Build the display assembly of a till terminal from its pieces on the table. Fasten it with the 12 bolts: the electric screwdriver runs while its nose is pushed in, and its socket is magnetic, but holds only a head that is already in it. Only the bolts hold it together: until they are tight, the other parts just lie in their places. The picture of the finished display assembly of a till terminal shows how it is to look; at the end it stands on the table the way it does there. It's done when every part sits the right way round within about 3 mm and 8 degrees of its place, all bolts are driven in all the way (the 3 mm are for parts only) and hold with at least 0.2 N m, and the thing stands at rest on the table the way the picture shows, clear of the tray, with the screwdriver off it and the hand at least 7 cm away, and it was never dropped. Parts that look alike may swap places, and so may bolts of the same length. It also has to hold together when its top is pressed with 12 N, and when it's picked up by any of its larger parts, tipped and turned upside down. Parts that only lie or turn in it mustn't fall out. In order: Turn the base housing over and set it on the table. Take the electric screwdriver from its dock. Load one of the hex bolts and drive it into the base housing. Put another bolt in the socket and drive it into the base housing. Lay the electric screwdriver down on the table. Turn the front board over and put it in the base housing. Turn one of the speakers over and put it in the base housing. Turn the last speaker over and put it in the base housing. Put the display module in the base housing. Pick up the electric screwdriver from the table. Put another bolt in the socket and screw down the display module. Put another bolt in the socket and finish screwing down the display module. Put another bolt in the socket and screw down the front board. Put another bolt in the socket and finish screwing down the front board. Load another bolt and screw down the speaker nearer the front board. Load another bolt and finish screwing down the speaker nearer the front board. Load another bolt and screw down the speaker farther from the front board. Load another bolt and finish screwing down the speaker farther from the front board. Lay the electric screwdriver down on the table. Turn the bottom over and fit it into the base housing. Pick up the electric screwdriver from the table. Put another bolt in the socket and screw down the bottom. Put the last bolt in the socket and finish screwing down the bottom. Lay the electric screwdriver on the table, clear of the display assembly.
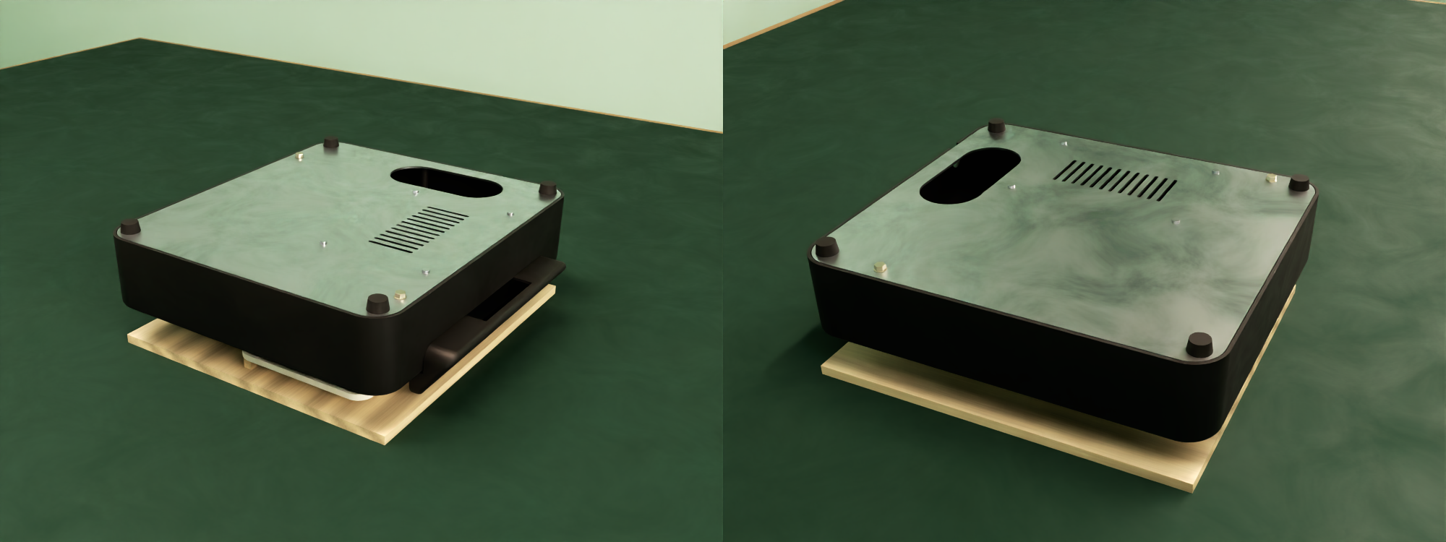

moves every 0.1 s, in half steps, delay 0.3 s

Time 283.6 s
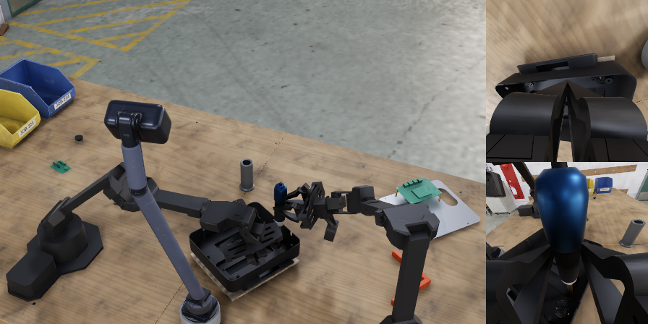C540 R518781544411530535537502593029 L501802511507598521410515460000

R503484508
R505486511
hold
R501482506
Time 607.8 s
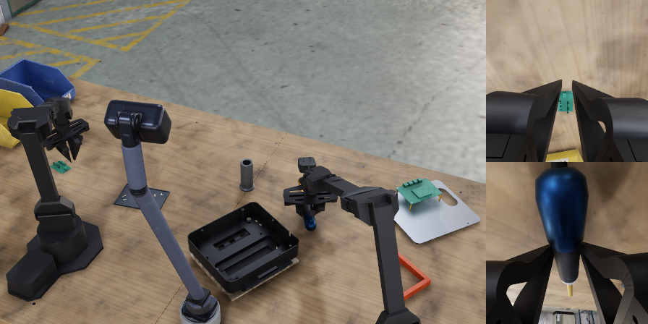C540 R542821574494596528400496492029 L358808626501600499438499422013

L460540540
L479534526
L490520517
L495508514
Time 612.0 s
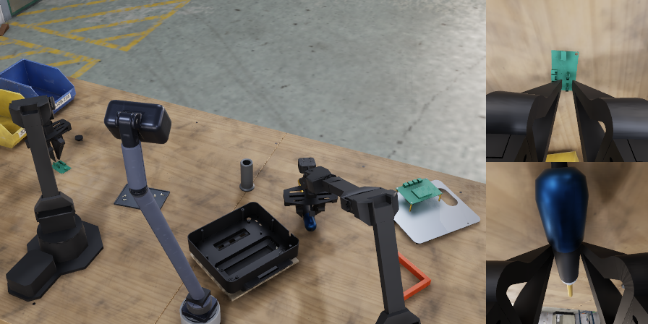C540 R542822573494596528400496492029 L342818639503600499443501418013

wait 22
R495482510
R495486512
R492494515
R492498515
R495498514
R495494512
R497492510506500501500
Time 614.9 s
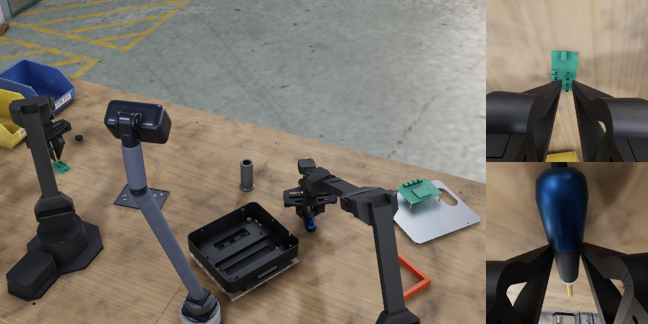C540 R542823573495596527400497492029 L342818639503600499443501418013

R497494506
R498494504
hold
hold
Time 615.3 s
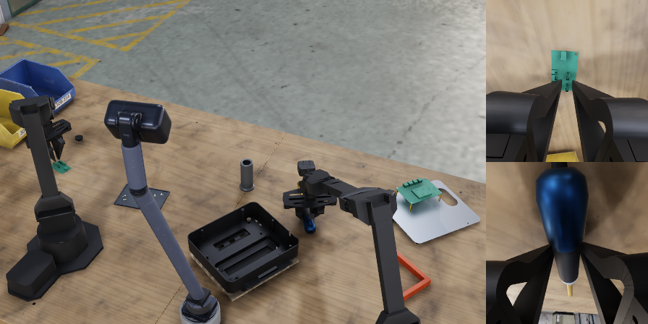C540 R542825574495596528400497492029 L342818639503600499443501418013

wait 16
R498490504504500502515
hold
R496488504
hold
R497480506
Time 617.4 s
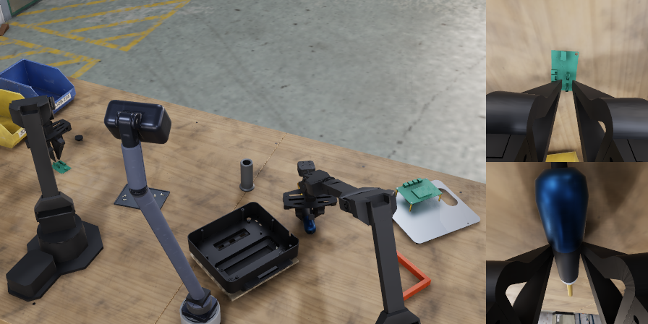C540 R542825574495596528400497492035 L342818639503600499443501418013

R495456510506500503500
R495426512508500503500
R493400513510500505500
R490378515511500511505
R485370511506504523500
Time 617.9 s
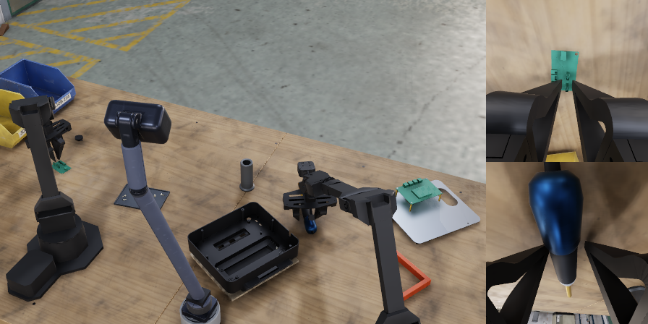C540 R542826573495596528400496492044 L342818639503600499443501418013

R477368508498508538500
R469356505491512553500
R462342502487512567500
R456328501488512577500
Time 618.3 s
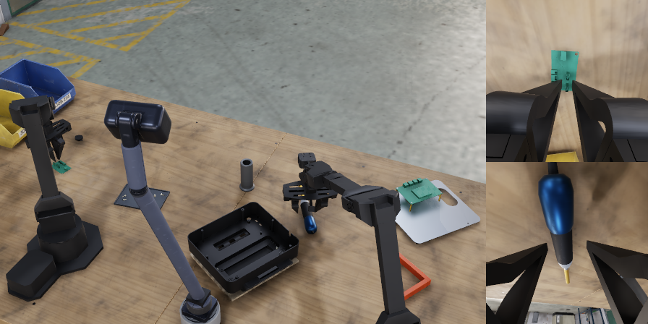C540 R540816573491596527401493493049 L342818639503600499443501418013

R452320501491510584503
R450314501497506588500
R452314497503502591495
R454322493509500589500
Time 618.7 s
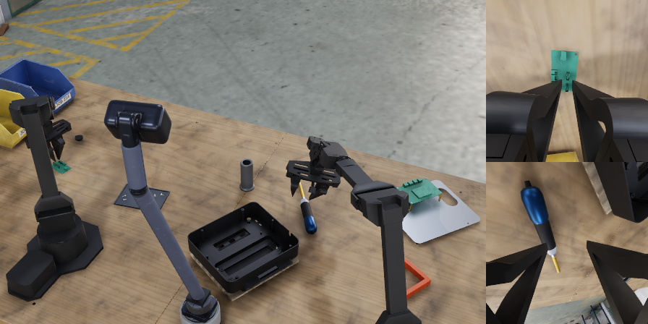C540 R535799573463591518407462502049 L342818639503600499443501418013

R459332492512502584500
R467352489513502572500
R473376487512500560500
R481400488512500543500
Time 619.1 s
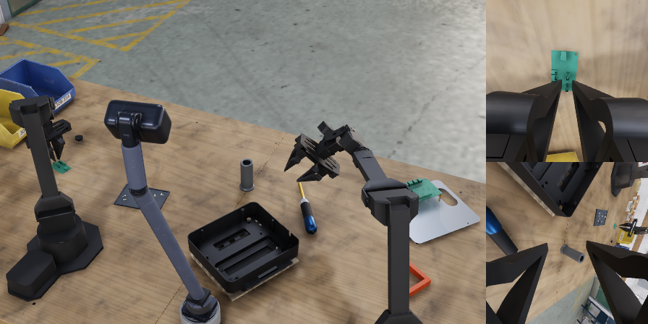C540 R528777573426565516435424507047 L342818639503600499443501418013

R489422491511500529500
R495440491510500517500
hold
hold
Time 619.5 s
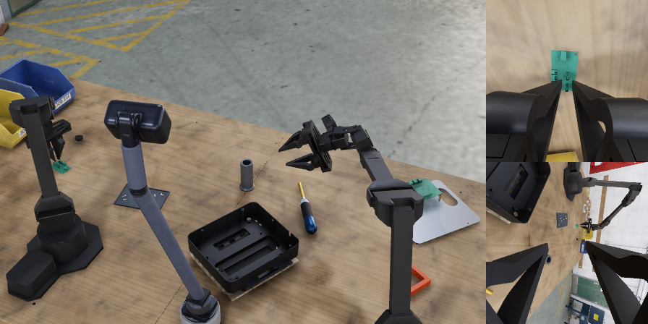C540 R523761572408536518464407505047 L342818639503600499443501418013

hold
hold
hold
hold
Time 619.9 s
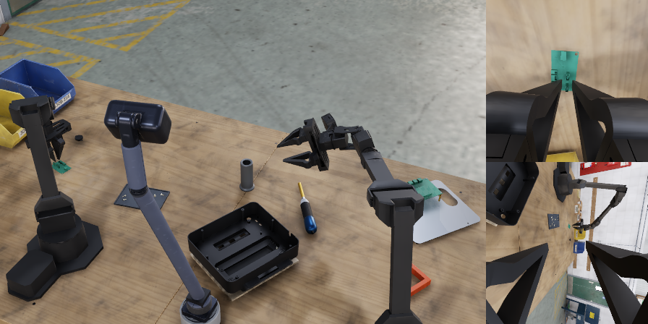C540 R522759572406530518470405504047 L342818639503600499443501418013

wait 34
L498498504
L500510502502500500500
L500522500500500500500
L500530498
L500528500
L500522502
L498514502
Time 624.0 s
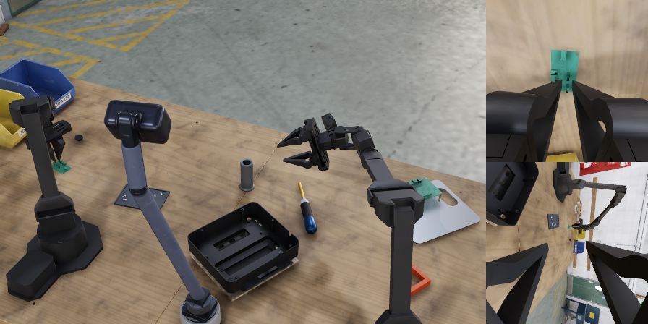C540 R522759572406530518470405504047 L342820639503600499443501418013

hold
hold
hold
hold
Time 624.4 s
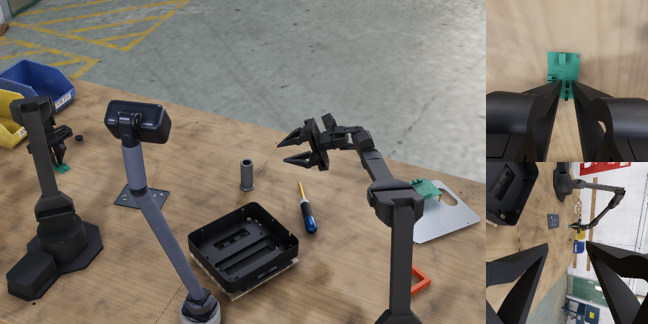C540 R522759572406530518470405504047 L342824639503600499443500418013

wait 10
L500500502502500500496
hold
L496500500500498500497
hold
L496498500500500500497
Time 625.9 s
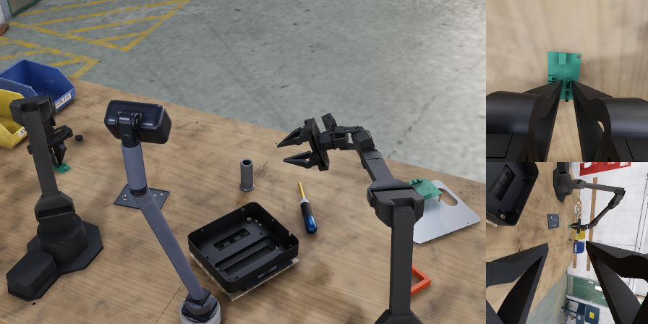C540 R522758572406530518470405504047 L342824639503600499443501418009

hold
hold
L496498500500500500505
hold
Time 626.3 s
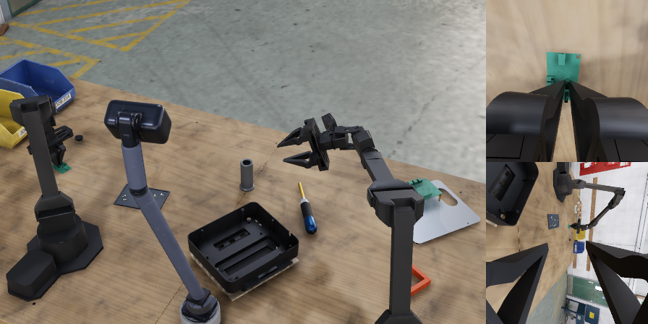C540 R522758572406530518470405504047 L342825639503600499443501418004

hold
hold
hold
hold
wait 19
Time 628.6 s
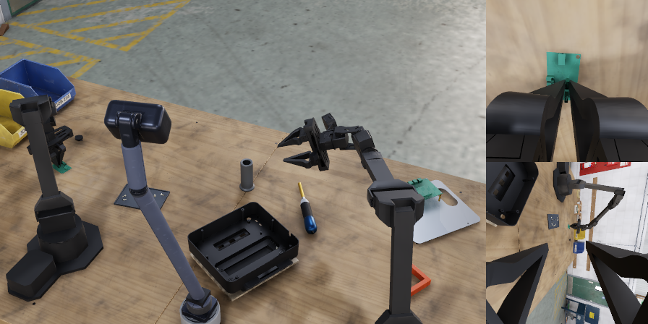C540 R522758572406530518470405504047 L342825639503600499442501418004

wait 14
L498494502502498500500
R496474498506500503500 L497470508504500500500
R492482501 L501442512508500501500
R490484503 L517426506509506495500
R485486505504500502500 L538418498511512487500
R485486505 L572428485511524475500
R485486505 L599438472508532463500
R487484505 L620446462507538454500
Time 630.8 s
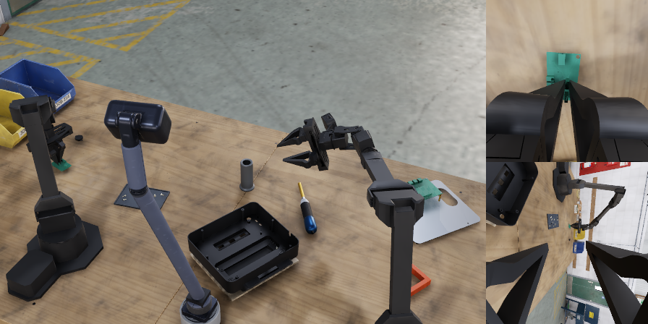C540 R521758572406530518471404504047 L343820638505600498441502419004

R487484505 L627448457507538448500
R487484505 L631448453509538447500
R485484505 L632446451509536447500
R485484505 L634446451509536447500
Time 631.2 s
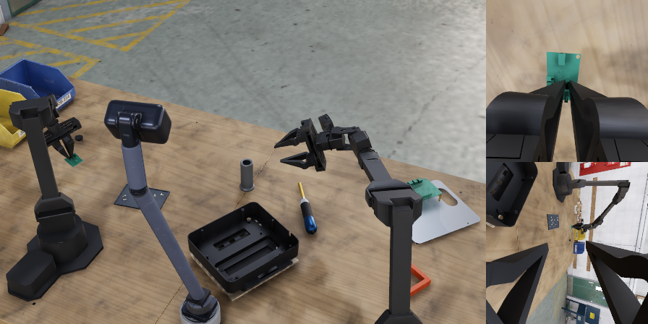C540 R520759572406530518471405504047 L358813633525597498429517431004

R483484504 L634446451509534447500
R481484504 L634446451510534445500
R479486504504502502500 L634446451510532445500
R478486504 L632446451510528445500
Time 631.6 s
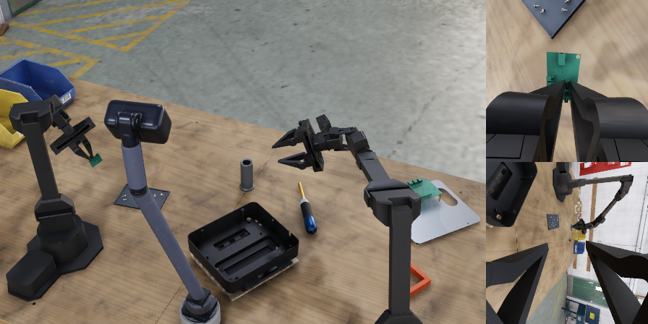C540 R518760573406530518470405504047 L379807625551585492425541448004

R478486504 L632446451510526445500
R479488504 L630452449507524446500
R481488504 L632458449505522446500
R481486506504500504500 L630458449505518446500
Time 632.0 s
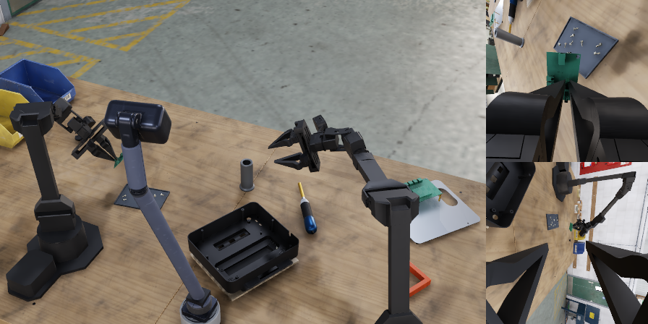C540 R516760573406530519470405504047 L400800617572567484433564463004

R479484506 L628458451505516446500
R479486506 L625456453505512448500
R481486504 L623456452505510448500
R481486504 L623456454505508450500
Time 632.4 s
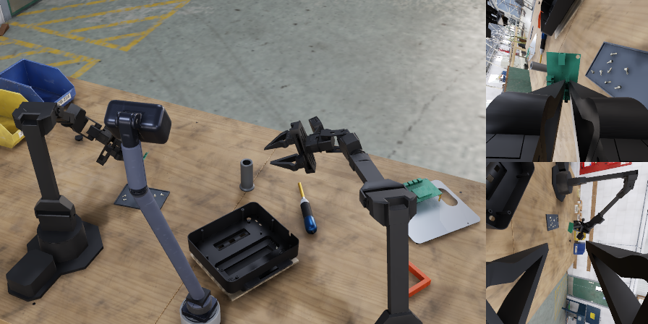C540 R513762574406530518471404505047 L421794609586544476450583474004

R483484504 L621454456505504450500
R483484504 L619452458503500452500
R483484504 L619450458503498454500
R483484504 L619450458505496454500
